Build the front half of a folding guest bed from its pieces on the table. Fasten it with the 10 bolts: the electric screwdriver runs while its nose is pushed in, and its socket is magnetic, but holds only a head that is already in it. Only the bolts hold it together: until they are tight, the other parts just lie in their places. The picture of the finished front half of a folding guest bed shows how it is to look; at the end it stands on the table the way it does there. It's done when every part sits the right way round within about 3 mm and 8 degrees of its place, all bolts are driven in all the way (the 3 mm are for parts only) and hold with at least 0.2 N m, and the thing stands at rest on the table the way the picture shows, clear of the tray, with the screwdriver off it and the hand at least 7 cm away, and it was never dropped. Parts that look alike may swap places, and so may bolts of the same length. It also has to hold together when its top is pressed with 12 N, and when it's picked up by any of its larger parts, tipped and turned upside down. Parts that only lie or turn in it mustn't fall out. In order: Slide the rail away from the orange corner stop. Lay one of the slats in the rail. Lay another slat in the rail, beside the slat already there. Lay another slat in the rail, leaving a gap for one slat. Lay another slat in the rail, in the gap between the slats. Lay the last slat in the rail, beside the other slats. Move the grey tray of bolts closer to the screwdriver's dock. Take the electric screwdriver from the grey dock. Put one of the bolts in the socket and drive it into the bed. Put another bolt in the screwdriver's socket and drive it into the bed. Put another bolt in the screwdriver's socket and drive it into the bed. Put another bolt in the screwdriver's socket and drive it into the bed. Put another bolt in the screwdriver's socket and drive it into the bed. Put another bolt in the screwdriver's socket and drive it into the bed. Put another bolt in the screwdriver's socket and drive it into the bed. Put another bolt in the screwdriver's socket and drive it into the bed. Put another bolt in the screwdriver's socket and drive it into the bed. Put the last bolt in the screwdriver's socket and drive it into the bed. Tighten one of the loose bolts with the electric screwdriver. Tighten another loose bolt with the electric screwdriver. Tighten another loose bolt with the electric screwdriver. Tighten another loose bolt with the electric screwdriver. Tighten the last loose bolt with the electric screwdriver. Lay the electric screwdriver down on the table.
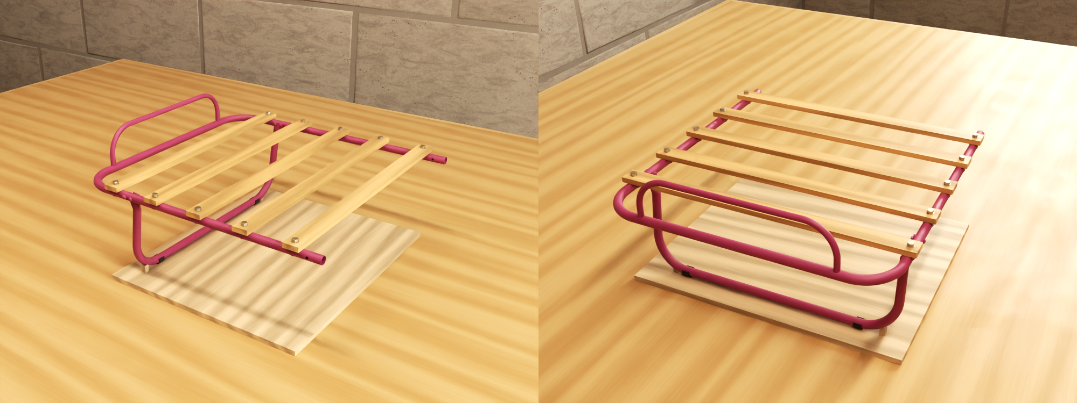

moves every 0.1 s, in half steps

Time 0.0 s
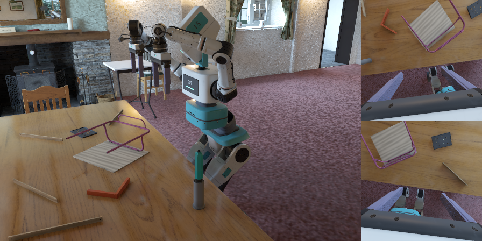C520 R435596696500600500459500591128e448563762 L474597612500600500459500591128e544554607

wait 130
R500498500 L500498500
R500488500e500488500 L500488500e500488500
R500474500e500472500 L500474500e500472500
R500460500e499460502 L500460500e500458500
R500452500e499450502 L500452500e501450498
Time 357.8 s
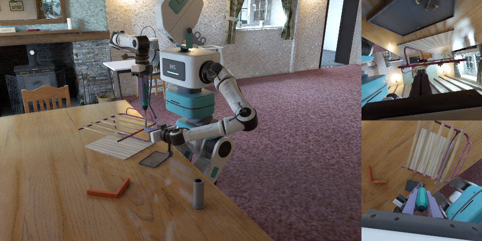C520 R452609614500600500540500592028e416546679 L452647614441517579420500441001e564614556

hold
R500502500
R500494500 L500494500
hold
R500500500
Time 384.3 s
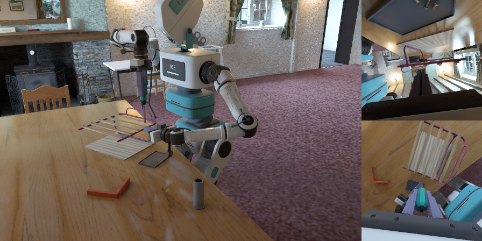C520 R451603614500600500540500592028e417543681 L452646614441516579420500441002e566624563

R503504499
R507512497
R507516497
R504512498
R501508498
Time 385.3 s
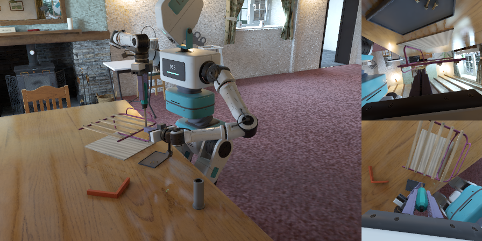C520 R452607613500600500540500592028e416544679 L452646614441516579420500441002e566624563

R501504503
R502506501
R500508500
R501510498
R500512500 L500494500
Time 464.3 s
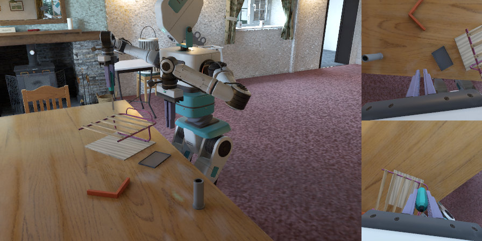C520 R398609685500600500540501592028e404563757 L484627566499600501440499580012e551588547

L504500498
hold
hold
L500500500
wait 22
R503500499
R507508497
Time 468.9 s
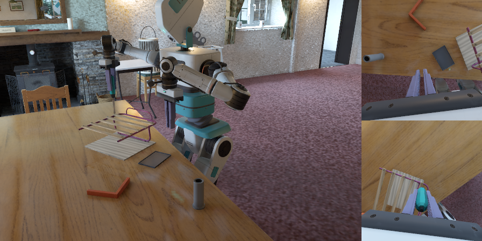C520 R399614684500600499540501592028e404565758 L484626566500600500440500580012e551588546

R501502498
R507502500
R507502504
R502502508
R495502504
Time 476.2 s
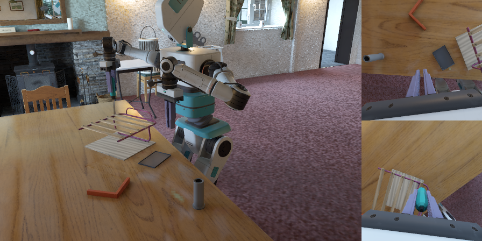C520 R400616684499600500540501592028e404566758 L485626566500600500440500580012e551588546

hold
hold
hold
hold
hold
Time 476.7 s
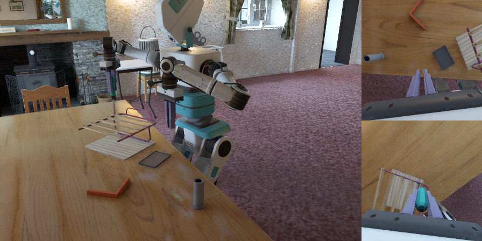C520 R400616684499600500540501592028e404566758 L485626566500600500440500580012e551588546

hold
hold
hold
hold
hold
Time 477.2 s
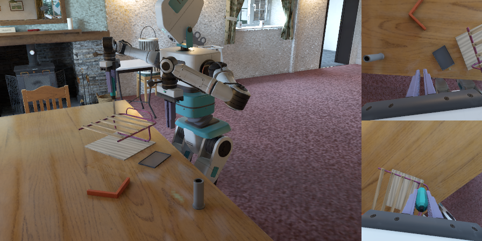C520 R400616684499600500540501592028e404566758 L485626566500600500440500580012e551588546

hold
hold
hold
hold
hold
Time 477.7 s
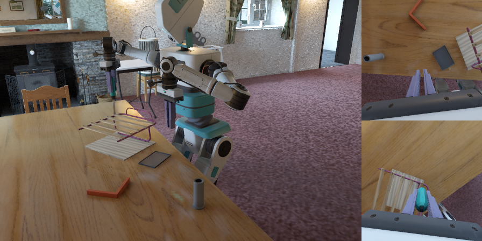C520 R400616684499600500540501592028e404566758 L485626566500600500440500580012e551588546

hold
hold
hold
hold
hold
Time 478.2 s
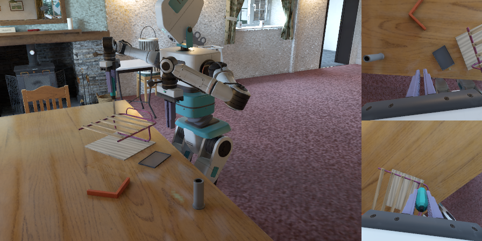C520 R400616684499600500540501592028e404566758 L485626566500600500440500580012e551588546

hold
hold
hold
hold
R500508500
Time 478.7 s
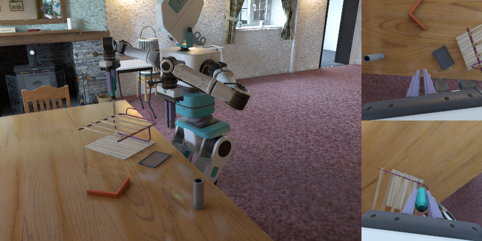C520 R400616684499600500540501592028e404566758 L484626566500600500440500580012e551588546

R500500500
R500492500
R500494500500494500500
R500492500500490500500
R500486500
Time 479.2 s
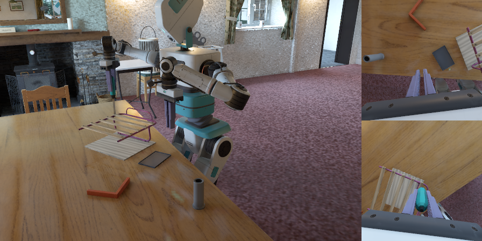C520 R400615684500600500536500593028e404566758 L484626566500600500440500580012e551589546

R500480500
R500482500
R501482498e502486497
R503472495
R515464488
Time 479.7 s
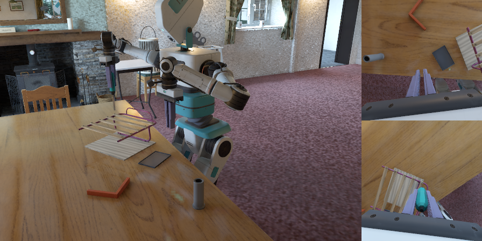C520 R400608683500600500536500593028e404563756 L484626566500600500440500580012e551589546

R540468474
R561480459500502500500
R571492452
R575498447500502500500e489464444
R576500445
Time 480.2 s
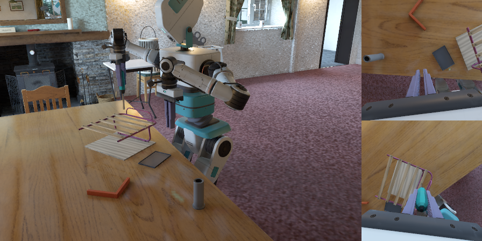C520 R418605671499600501538500593028e401555744 L484626566500600500440500580012e551588546

R577500443498502499500
R578500442
R580500443499502497500e507462422
R580498443
R581496441498502499500
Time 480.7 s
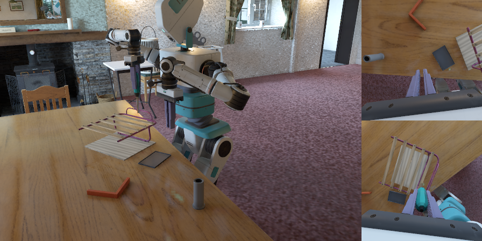C520 R440605656500600501539499592028e402545723 L484626566500600500440500580012e550589546

R580496443
R575502447498502499500e528468420
R563516453
R547528467
R522528481
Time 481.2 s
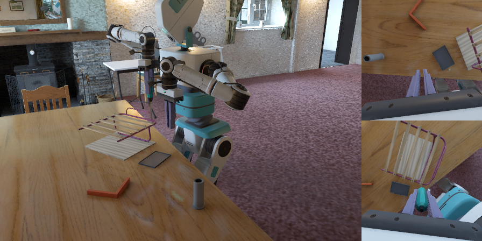C520 R457609644500600500540500592028e408538702 L484626566500600500440500580012e551588546

R506522495
hold
R500502500
hold
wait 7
R500500500
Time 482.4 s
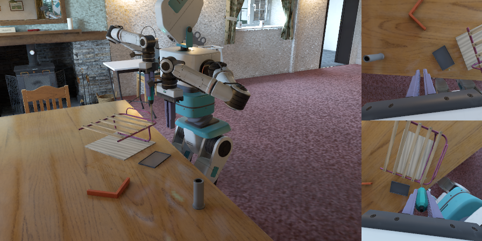C520 R457612643500600500540500592028e408540700 L484626566500600500440500580012e551588546

R501504498
R501510498
R502510501
R502508501
R500508500
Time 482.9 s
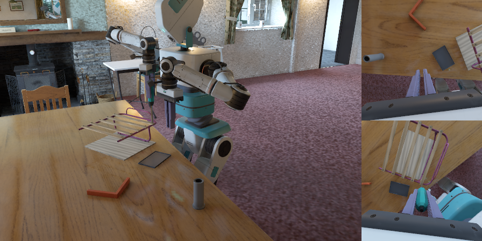C520 R457614643500600500540500592028e407540699 L484626566500600500440500580012e551588546

R500508500
R500510500
R500510500
R500510500
hold
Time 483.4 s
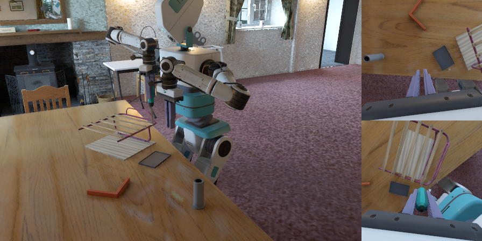C520 R457615643500600500540500592028e407541699 L484626566500600500440500580012e551588546

hold
hold
hold
hold
hold
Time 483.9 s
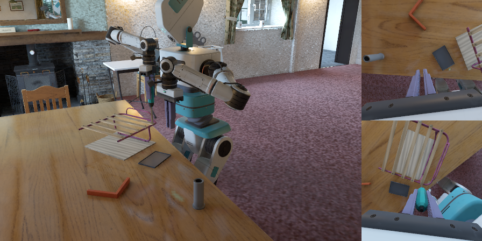C520 R457615643500600500540500592028e407541699 L484626566500600500440500580012e551588546

hold
R499500502
R499498502
hold
R500500500
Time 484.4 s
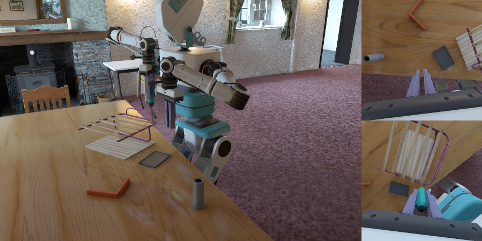C520 R457615643500600500540500592028e407541699 L484626566500600500440500580012e551588546

hold
hold
R500502500
R500510500
R502514501
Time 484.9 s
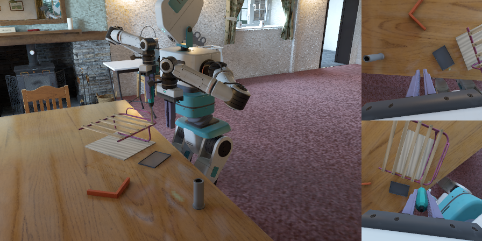C520 R457615643500600500540500592028e407541699 L484626566500600500440500580012e551588546

R500512500
R500510500
hold
hold
hold
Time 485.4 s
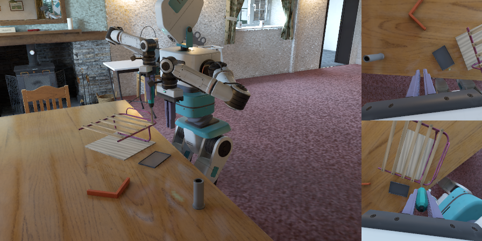C520 R457616643500600500540500592028e407541699 L484626566500600500440500580012e551588546

hold
R499508502
hold
R499508502
R499510502
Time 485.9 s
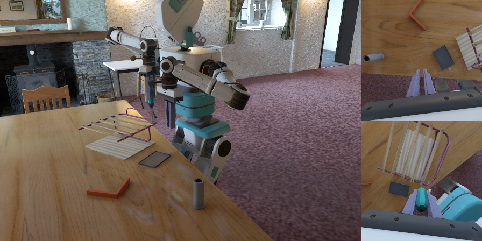C520 R457616643500600500540500592028e407541699 L484626566500600500440500580012e551588546

hold
hold
R500510500
hold
hold
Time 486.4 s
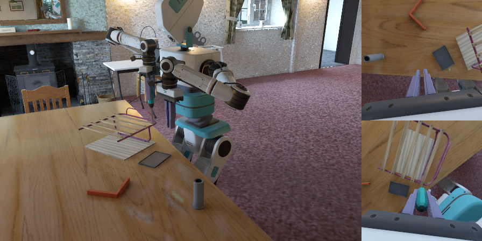C520 R457616643500600500539500592028e407542699 L484626566500600500440500580012e551588546

R499510502500504500500
hold
hold
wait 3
R500502500
R500494500
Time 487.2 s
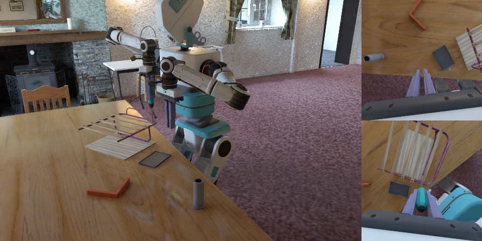C520 R457616643500600500541500591028e407541699 L484626566500600500440500580012e551588546

R500492500500494500500
R500494500500490500500e503496502
R500488500
R500482500500498500500
R500482500
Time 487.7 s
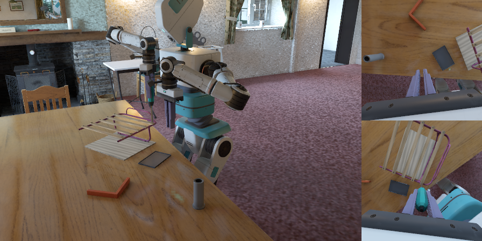C520 R457613643500600500536500593028e408540700 L484626566500600500440500580012e551589546

R498484499
R495478497
R491470492500502500500
R479470474500504500500
R468478459500504500500
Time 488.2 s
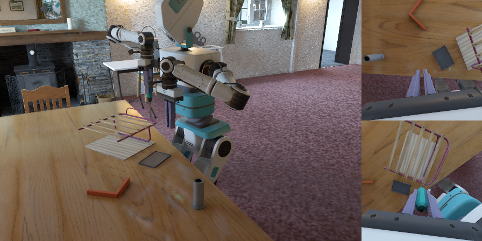C520 R455607640500600500538500593028e408539700 L484626566500600500440500580012e551589546

R467500456500504500500
R473520462499504502500
R484526477499504502500
R493522488e500504493
R499512497
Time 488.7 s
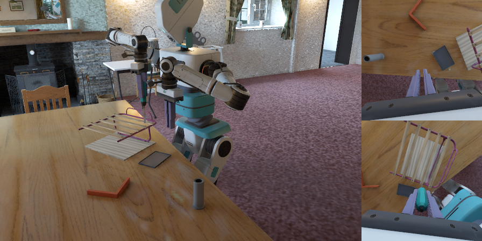C520 R449611632500600500541500591028e408542695 L484626566500600500440500580012e551589546

hold
hold
hold
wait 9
R501502498
R504508498
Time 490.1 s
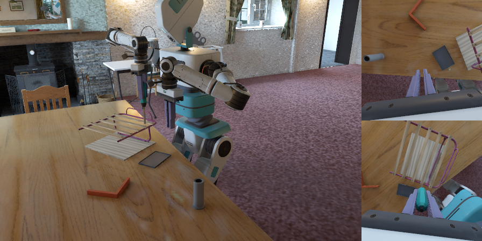C520 R449612632500600500541500591028e408542695 L484626566500600500440500580012e551589546

R504510498
R501508498
R500506500
R500506500
R500506500
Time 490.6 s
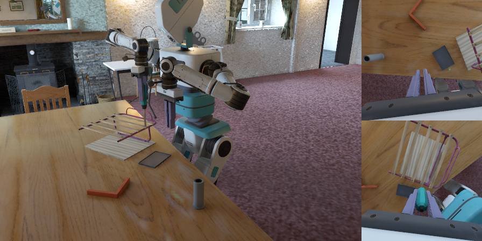C520 R449614632500600500541500591028e408543694 L484626566500600500440500580012e551589546

R500506500
R500506500
R500506500
R500506500
R500508500
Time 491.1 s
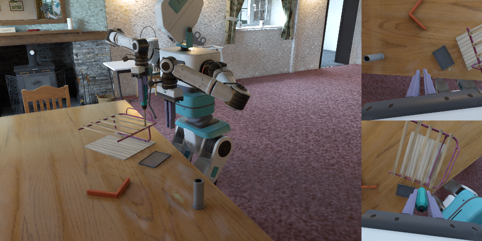C520 R449615632500600500541500591028e408543694 L484626566500600500440500580012e551589546

hold
hold
R500506500
hold
R500504500
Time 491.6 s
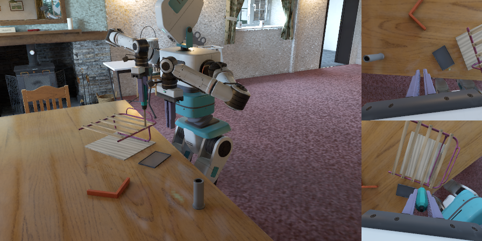C520 R449615632499600500541500591028e408543694 L484626566500600500440500580012e551589546

R500500500
R500498500
hold
hold
hold
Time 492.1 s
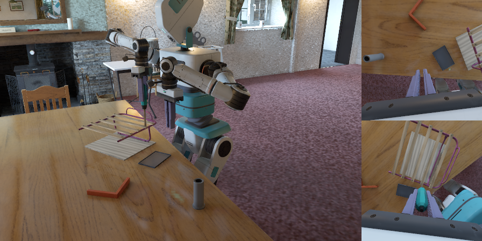C520 R449615632500600500541500591028e408543694 L484626566500600500440500580012e551589546

hold
R500504500
R500512500
R500516500
hold
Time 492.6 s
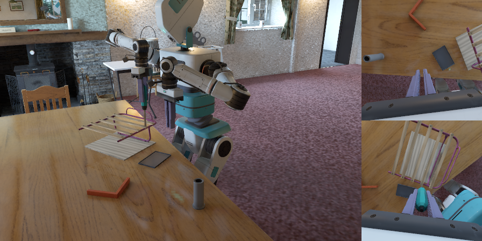C520 R449616632499600500541500591028e407544694 L484626566500600500440500580012e551588546

hold
hold
R499510497
hold
R500510500
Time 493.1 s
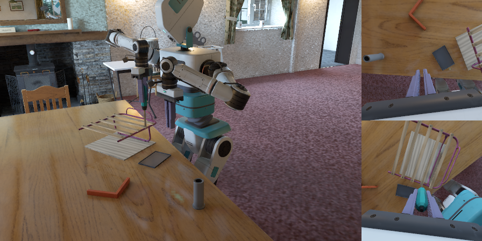C520 R449616632499600500541500591028e408544694 L484626566500600500440500580012e551589546

hold
hold
hold
hold
hold
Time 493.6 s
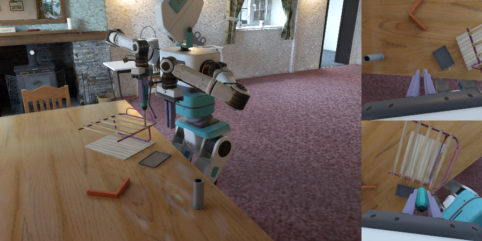C520 R449616632499600500541500591028e408544694 L484626566500600500440500580012e551589546

R501510498
hold
hold
R498510499
hold
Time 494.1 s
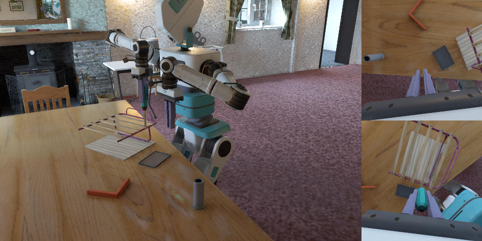C520 R449616632499600500541500591028e408544694 L484626566500600500440500580012e551589546

R500510500
hold
R500510500
hold
hold
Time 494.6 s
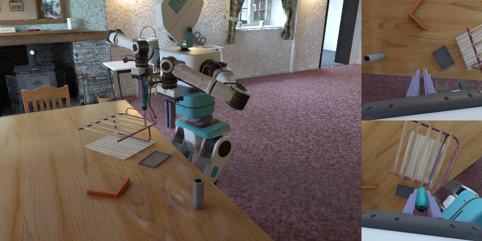C520 R449616632499600500541500591028e407544694 L484626566500600500440500580012e551589546

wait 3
R500508500
R500498500
R500492500500498500500
R500494500500494500500
R500492500500492500500
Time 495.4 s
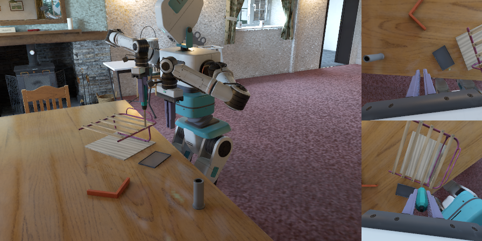C520 R449615632499600500538500593028e408544694 L484626566500600500440500580012e551589546

R500486500
R500480500500498500500
R502482501
R501480498
R495472494
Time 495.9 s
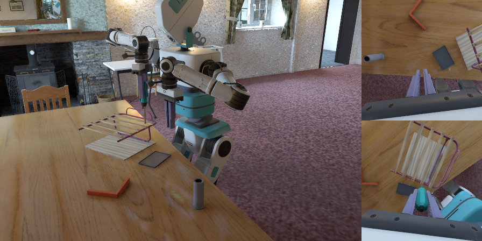C520 R449610631500600500536500593028e408543694 L484626566500600500440500580012e551589546

R487468484500502500500
R475472466500504500500e510492490
R467486456500506500500
R469510457500506500500
R474528468
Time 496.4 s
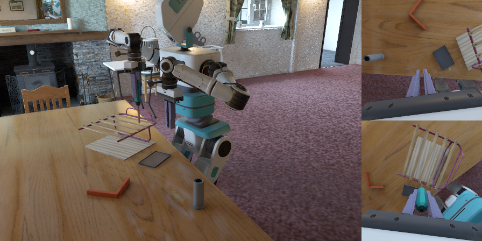C520 R442608622500600501540499592028e410543690 L484626566500600500440500580012e551589546

R485528483
R496518492
R498508499
R500500500
hold
hold
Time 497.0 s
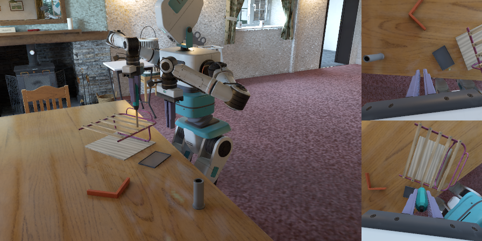C520 R441611620500600500540500592028e409545689 L484626566500600500440500580012e551589546

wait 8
R500500500
R503506499
R504510498
R504510498
R503508499
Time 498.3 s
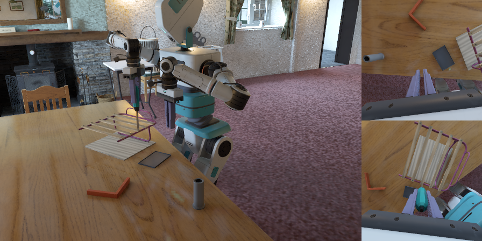C520 R441613620500600500540500592028e409546688 L484626566500600500440500580012e551589546

R500508500
R499506502
R499510502
R500512500
R500510500
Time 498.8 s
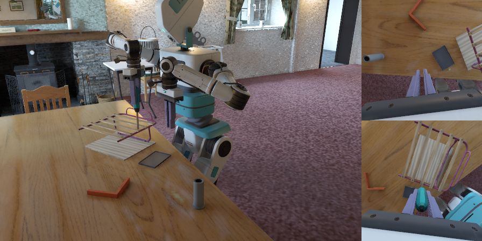C520 R441615620499600500540500592028e409546688 L484626566500600500440500580012e551589546

hold
hold
R501510503
hold
R499510502500502500500
